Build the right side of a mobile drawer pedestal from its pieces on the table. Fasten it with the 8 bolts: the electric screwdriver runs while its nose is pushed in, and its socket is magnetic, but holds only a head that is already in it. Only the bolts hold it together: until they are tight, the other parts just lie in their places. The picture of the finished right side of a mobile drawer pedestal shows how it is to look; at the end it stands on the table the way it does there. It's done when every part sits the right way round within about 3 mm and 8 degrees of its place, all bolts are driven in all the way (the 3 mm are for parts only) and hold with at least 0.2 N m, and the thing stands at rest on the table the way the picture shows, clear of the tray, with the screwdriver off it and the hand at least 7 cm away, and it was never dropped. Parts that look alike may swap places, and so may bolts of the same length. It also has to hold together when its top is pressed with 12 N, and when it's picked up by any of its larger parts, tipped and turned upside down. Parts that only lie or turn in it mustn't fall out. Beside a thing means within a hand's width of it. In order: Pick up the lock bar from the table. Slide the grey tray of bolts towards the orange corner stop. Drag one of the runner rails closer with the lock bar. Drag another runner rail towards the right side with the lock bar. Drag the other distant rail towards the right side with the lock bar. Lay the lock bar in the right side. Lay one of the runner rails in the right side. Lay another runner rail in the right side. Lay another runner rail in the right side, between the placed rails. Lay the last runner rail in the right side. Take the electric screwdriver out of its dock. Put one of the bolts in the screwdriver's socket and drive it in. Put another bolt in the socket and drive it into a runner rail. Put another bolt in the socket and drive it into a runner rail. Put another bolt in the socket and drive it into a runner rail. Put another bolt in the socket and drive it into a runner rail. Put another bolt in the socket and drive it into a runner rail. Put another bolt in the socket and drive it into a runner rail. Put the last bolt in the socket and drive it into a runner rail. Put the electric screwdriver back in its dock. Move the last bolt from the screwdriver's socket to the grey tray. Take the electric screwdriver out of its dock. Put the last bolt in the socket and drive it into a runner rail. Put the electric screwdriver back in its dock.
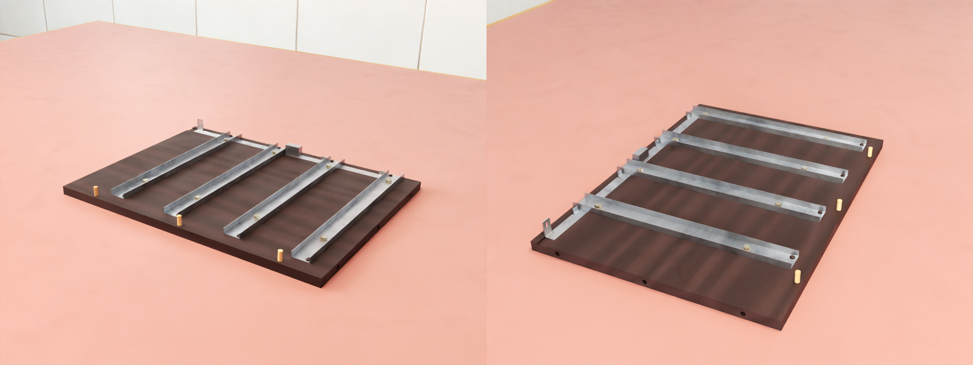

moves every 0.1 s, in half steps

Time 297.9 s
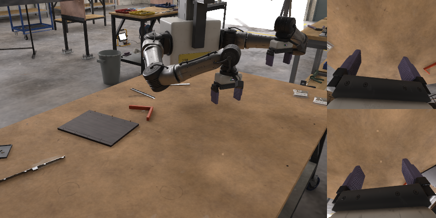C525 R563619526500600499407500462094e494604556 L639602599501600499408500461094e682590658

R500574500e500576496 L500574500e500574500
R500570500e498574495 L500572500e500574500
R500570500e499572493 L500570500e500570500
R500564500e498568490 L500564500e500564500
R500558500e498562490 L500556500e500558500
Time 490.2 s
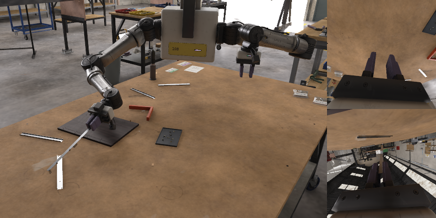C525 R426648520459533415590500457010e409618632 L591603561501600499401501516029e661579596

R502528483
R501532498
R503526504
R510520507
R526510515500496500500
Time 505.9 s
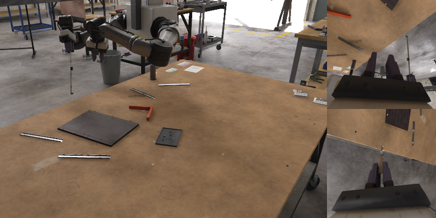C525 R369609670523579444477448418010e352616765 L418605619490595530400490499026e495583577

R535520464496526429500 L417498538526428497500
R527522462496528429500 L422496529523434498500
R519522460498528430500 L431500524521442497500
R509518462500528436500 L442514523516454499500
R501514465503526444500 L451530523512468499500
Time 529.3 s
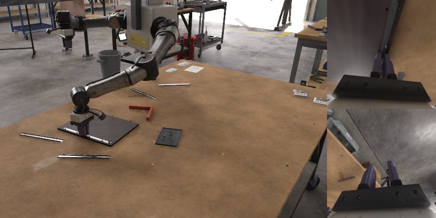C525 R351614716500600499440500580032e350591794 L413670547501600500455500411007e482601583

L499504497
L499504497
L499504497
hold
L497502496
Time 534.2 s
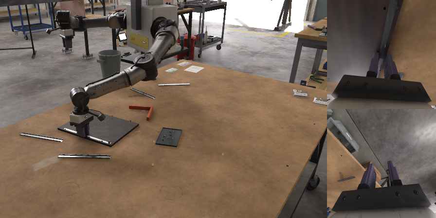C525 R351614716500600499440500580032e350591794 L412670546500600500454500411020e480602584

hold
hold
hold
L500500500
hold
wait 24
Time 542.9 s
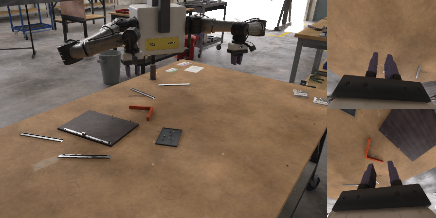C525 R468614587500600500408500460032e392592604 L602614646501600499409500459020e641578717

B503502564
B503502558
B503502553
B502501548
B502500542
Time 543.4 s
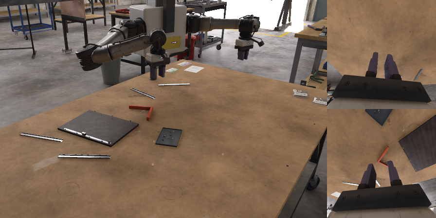C525 R494614584501600500418500443032e418592585 L614614668501600499418501443020e639578747

B502500536
B502501529
B501501523
B500500516
B500500509
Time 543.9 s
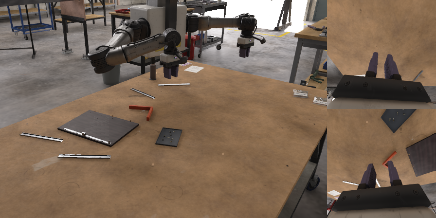C525 R510614585501600500425500434032e432592578 L620614682502600499425501433020e636578761

hold
hold
hold
hold
hold
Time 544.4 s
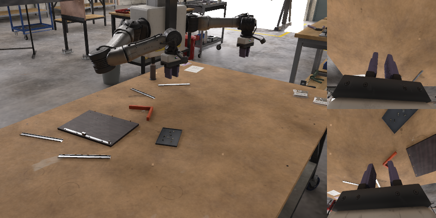C525 R510614585501600500425500434032e433592577 L620614682501600499426501433020e636578761

hold
hold
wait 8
R494502499500504500512
R480504495500510500500e473482505
R460510487500520500500
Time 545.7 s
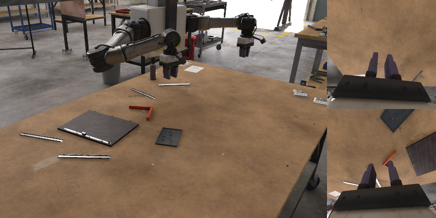C525 R508614584501600500422500437032e431591578 L620614682502600499426501433020e636578761

R437514478500534500500
R422520473500544500500
R413522469500550500500
R407524468500552500500
R405524467500552500500
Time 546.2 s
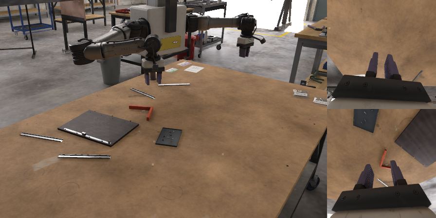C525 R486620577501600499403501474044e409586587 L620614682501600499426500433020e636578761

R403524466500552500500
R404524465500552500500
R404524465500554500500
R406522465500554500500
R406522465500554500500
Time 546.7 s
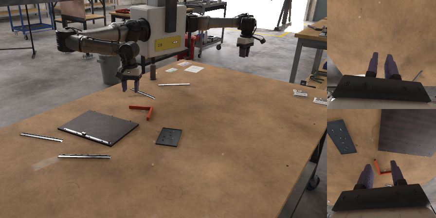C525 R461626568501600500402501522044e389576602 L620614682501600499426500433020e636578761

R403522466500552500500
R403524466499552502500
R406524464499552502500
R406526464500552500500e476480535
R404524465500554500500
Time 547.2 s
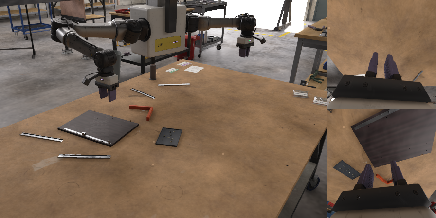C525 R439632560500600500420500560044e380567613 L620614682501600499426501433020e636578761

R403524466500554500500
R405526467499552502500
R407526468499552502500
R406528465500554500500
R404526465500554500500
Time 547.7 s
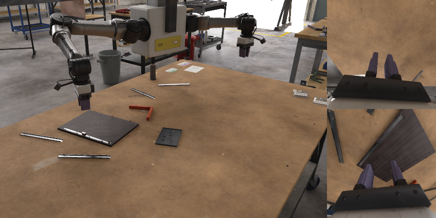C525 R411639550500600500462500593044e377564618 L620614682501600499426501433020e636578761

R402526464499552502500
R402524464499552502500
R404524465500552500500
R408522469500550500500e505520489
R417520473499546502500
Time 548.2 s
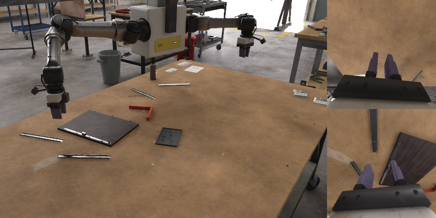C525 R386646542500600500508500600044e378566616 L620614682502600499426501433020e636578761

R435516478499536502500
R457510484499524502500
R477506489500514500500
hold
R498500499
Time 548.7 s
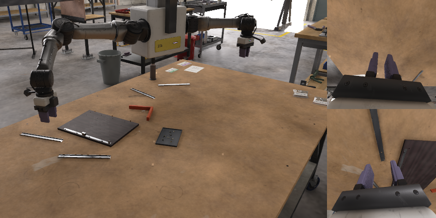C525 R378647539500600500524500597044e379569614 L620614682502600499426501433020e636578761

hold
hold
R500500500
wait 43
R497502501500500500492
R490512502
R480524504
R467542508499502502500
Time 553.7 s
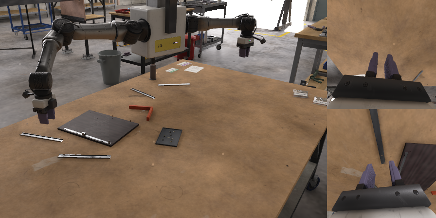C525 R376650539500600500524500597037e380570613 L620614682501600499426501433020e636578761

R456556512
R451566514
R453566515
R464556509
R478544505
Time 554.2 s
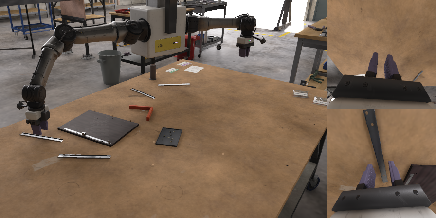C525 R365667543499600500525500597036e382575609 L620614682501600499426501433020e636578761

R491536500
R496528500
R500516500
hold
hold
hold
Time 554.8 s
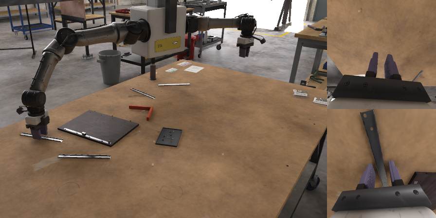C525 R364671543499600500525500597036e384579607 L620614682501600499426501433020e636578761

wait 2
R500502500
R501504498
R503506499
hold
R500504500
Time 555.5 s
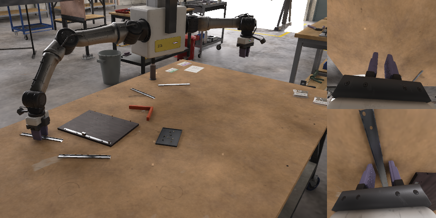C525 R364672543499600500525500597036e384579606 L620614682502600499426501433020e636578761

R500504500
R500504500
R500504500
R498506499
R498506499
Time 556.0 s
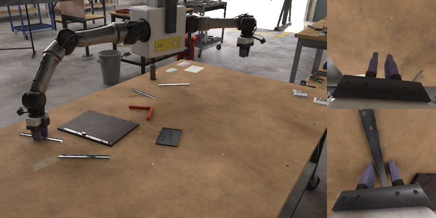C525 R364673542500600500525500597037e385580606 L620614682502600499426501433020e636578761

R500500500
hold
hold
hold
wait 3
R498500499498502499500
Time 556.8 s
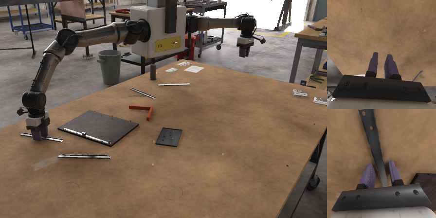C525 R364673542499600500525500597036e385580606 L620614682501600499426501433020e636578761

R497500501
R495500502
R497500501501500498500
hold
hold
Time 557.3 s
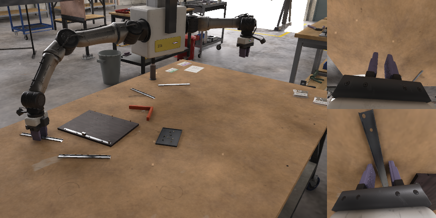C525 R363673543501600500526500597036e385580606 L620614682501600499426501433020e636578761

R500500500500500500474
hold
hold
hold
hold
hold
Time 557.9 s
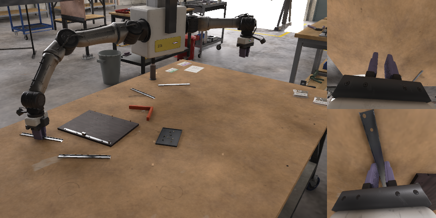C525 R363673543501600500526500597018e385580606 L620614682501600499426501433020e636578761

hold
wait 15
R500492500
R500476500
R498452499
R499428502
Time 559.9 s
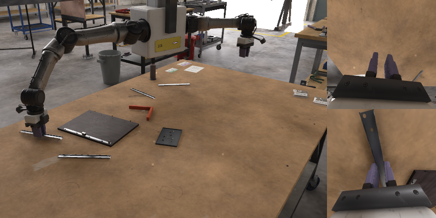C525 R364670543500600500526500597018e383577608 L620614682502600499426501433020e636578761

R498412504
R498408504
R499422502
R502444501
R503468499
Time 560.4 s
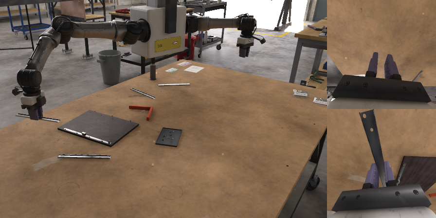C525 R363648543500600499526501597018e378567616 L619614682501600499426501433020e636578761

R500486500
hold
hold
hold
hold
B496499494
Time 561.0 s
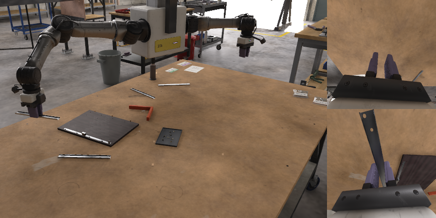C525 R363646543500600499526500597018e378567616 L620614682502600499426501433020e636578761

B486497479
B473494461
B462492445
R488498506 B457489437
B456487434
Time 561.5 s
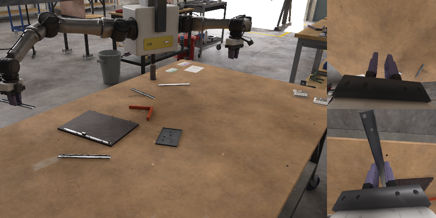C525 R322646578500600499542500591018e353567643 L598614672501600499415501447020e629578749

B460486439
B468487450
B479490467
B491495485
hold
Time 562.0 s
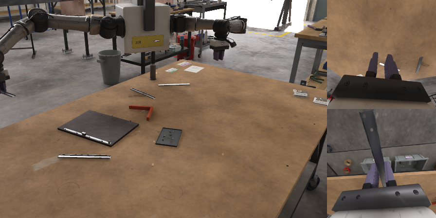C525 R294646608500600499553501585018e330567673 L580614664501600499409501458020e619578735

hold
hold
hold
hold
hold
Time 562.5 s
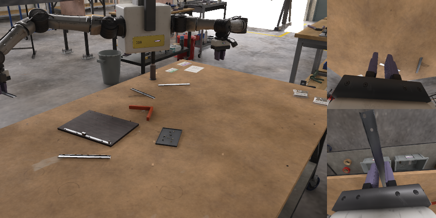C525 R295646607500600499553500585018e330567672 L581614664501600499409501458020e619578735

hold
hold
hold
hold
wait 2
R503500499500498500500
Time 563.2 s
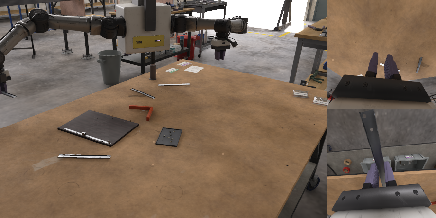C525 R295646607500600499553500585018e330567672 L581614664501600499409501458020e619578735

R515502496500492500500
R532506493500486500500
R553510488500476500500
R569512482500466500500
R579512478500462500500
